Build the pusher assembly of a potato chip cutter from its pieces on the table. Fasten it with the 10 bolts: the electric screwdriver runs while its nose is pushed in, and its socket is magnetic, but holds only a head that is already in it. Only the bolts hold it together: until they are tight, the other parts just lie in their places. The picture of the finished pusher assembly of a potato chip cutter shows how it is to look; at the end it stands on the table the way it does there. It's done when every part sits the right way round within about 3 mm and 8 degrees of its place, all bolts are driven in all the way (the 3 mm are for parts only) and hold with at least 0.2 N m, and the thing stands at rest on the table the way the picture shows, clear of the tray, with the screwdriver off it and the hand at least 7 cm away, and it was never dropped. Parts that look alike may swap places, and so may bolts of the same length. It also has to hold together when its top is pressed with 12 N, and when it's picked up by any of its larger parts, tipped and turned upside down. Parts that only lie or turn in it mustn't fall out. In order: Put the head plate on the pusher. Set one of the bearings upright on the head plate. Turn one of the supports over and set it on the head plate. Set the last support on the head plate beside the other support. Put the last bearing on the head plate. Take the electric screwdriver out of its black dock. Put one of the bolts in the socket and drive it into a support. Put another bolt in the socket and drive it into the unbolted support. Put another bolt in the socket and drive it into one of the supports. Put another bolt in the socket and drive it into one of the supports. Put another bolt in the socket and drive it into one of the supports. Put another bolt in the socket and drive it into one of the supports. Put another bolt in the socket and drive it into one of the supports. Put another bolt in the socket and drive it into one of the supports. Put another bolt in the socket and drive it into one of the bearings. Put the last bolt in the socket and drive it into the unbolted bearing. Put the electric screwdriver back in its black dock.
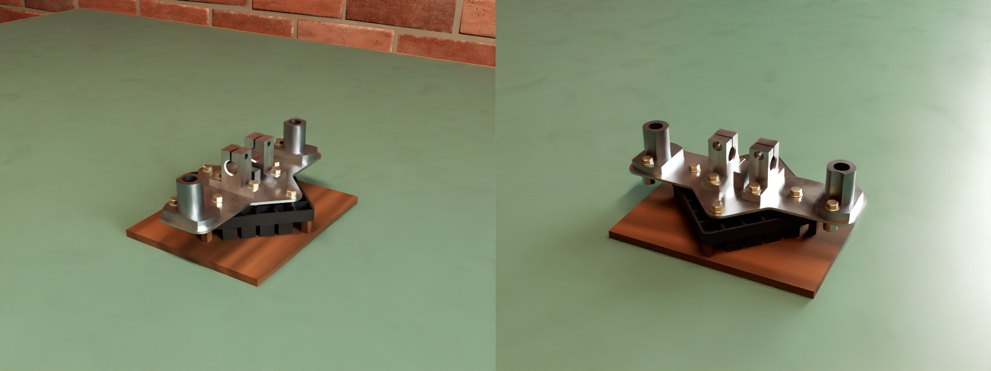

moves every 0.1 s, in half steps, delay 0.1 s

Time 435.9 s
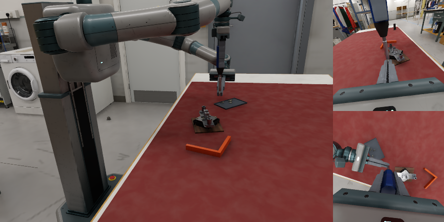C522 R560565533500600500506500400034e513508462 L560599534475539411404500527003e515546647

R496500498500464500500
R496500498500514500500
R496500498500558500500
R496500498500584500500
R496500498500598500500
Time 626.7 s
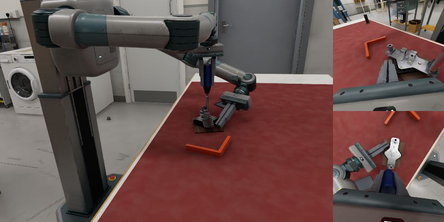C522 R542582517500600500400500499034e510517439 L549618487438551440431501572003e532561585

R500472500 L494500502
R500456500 L496488504
R500444498 L500470504
R496438492 L506454508
R489438480 L512446514
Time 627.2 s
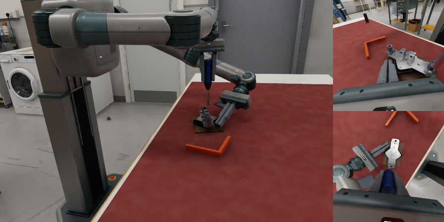C522 R543574517500600500400500499034e510511439 L549616488439553441431500572003e533559588

R481444459 L521444523
R470454431 L533440533
R461462407 L545436545500500500540
R453474393 L553430553500500500540
R449482385 L558428558500500500540
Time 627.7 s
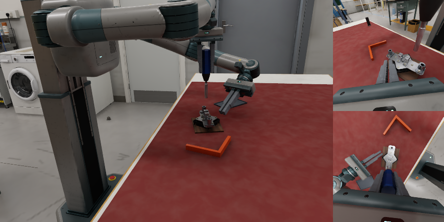C522 R538564504501600500400501499034e505506423 L557603495439553441431500572035e536551593

R447488381 L562428560
R447492381 L558432556
R447496379 L549440551
R447500379 L535454539
R445500379 L521470525
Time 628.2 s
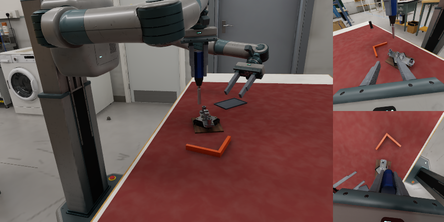C522 R527562478501600500400501498034e491507398 L570588508439553441430500572060e540542594

R445500381 L510484512
R445498383
R447498383
R449498381
R449498379e392502423
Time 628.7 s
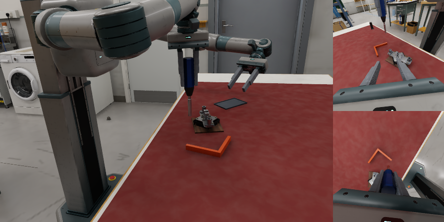C522 R515563451501600501400501498034e470509377 L573585510439553441431500572060e540541594

R449496381
R449496383
R449496383
R447498383
R447496383e383498459
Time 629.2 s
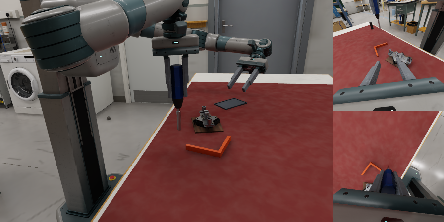C522 R504563424501600501400501498034e443510362 L572585510439553441431500572060e540541593

R447494385
R447494387
R447496387
R447496387
R449496385
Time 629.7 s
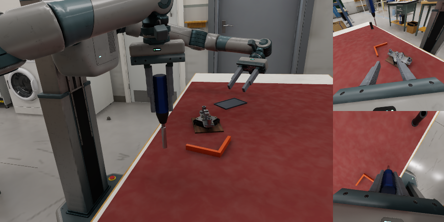C522 R492563397501600501400501498034e416510356 L572585510439553441431500572060e540540593

R449496385
R449496383
R449496385
R449494385
R449494387
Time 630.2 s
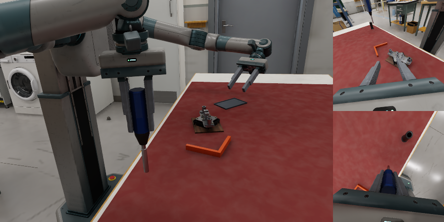C522 R481563370501600501400501498034e396509356 L572585510439553441431500572060e540540593

R449494385
R449496385
R449496385
R449500387
R453502395
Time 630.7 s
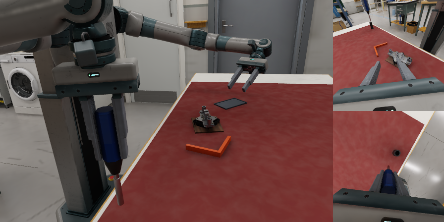C522 R470563344501600501400501498034e385508357 L572585510439553441431500572060e540540593

R459504409
R470502433
R481500459
R489496478
hold
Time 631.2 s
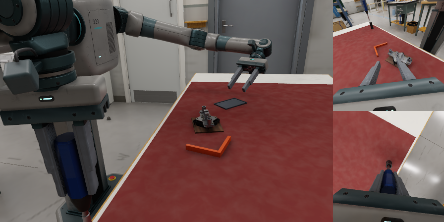C522 R463565326501600501400501498034e383508358 L572585510439553441431500572060e540540593

hold
hold
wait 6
R498496504
R498498508
R498502512
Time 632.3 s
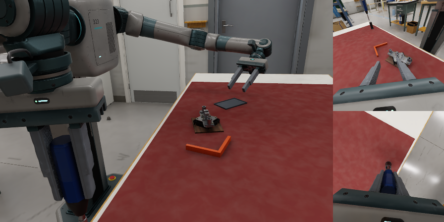C522 R462565326501600500400501499034e383508358 L572585510439553441431500572060e540540593

R496508518
R497516520
R496526518
R498536512
R498546506
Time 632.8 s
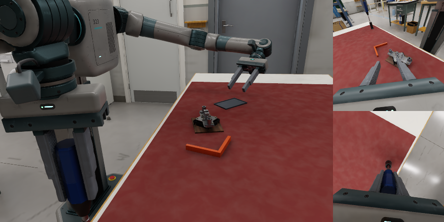C522 R462569329501600500400501499034e381508358 L572585510439553441431500572060e540540593

R498554504
R498560504
R500562504
R500556502
R500546502
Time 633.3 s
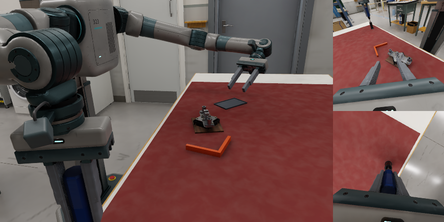C522 R462583329501600501400501499034e382509358 L572585510439553441431500572060e540540593

R498528502
R498512504
hold
hold
hold
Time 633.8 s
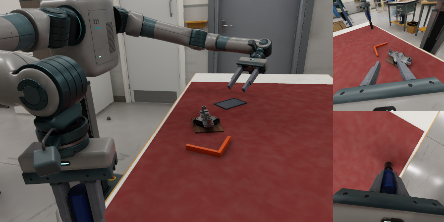C522 R462589329501600500400501499034e382509358 L572585510439553441431500572060e540540593

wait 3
R498496502
R498500502
R498502502
R498502504
R498500504
R498500502
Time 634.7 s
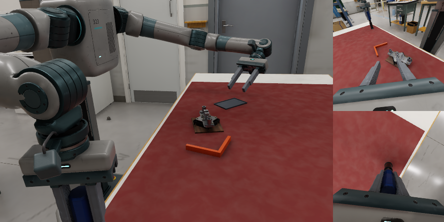C522 R462591329501600500400501499034e382509358 L572585510439553441431500572060e540540593

R498502502
R498502502
R498502502
R498502502
R498502502
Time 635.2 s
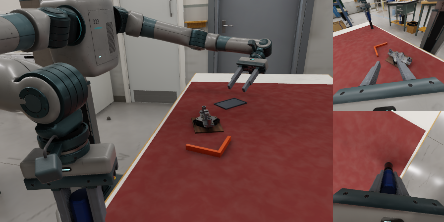C522 R462592329501600500400501499034e382510358 L572585510439553441431500572060e540540593

R498502504
R498504504
R498494502
hold
hold
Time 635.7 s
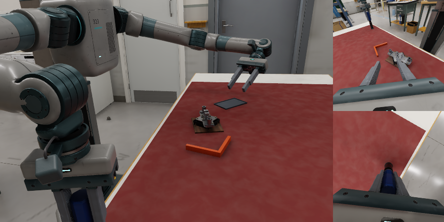C522 R462592329501600500400501499034e382510358 L572585510439553441431500572060e540540593

hold
hold
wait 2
R496498504500500500528
hold
R498498504
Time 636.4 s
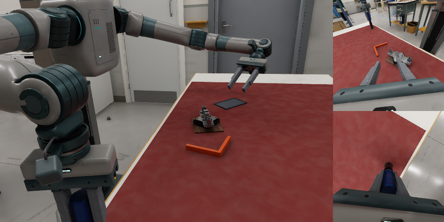C522 R462592329501600501400501499062e382509358 L572585510439553441431500572060e540540593

hold
R500496502
R498492502
R498482502
R498466502
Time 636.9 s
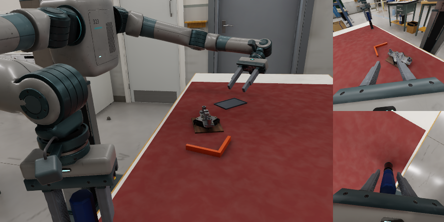C522 R462592329501600501400501499062e382509358 L572585510439553441431500572060e540540593

R500448502
R500432502
R500420502
R498418502
R496416502
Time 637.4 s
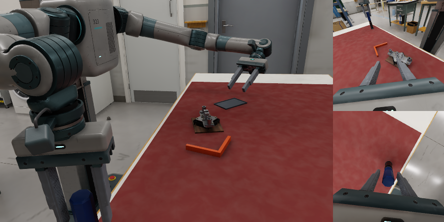C522 R462577329501600500400501499062e381508358 L572585510439553441431500572060e540540593

R498416504
R498420504
R498430504
R498446502
R498464502
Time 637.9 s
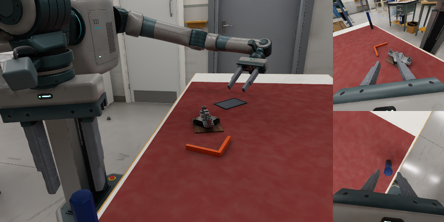C522 R462562329501600500400501499062e382507358 L572585510439553441431500572060e540540593

R498482502
hold
R498496502
hold
hold
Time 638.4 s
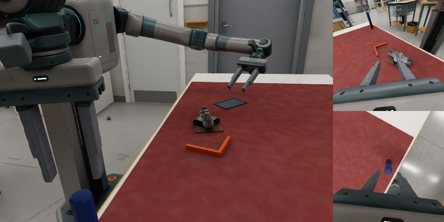C522 R462559329501600501400501499062e382507358 L572585510439553441431500572060e540540593

hold
hold
hold
hold
hold
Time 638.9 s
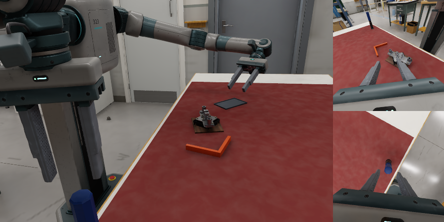C522 R462559329501600501400501499062e382507358 L572585510439553441431500572060e540540593

done
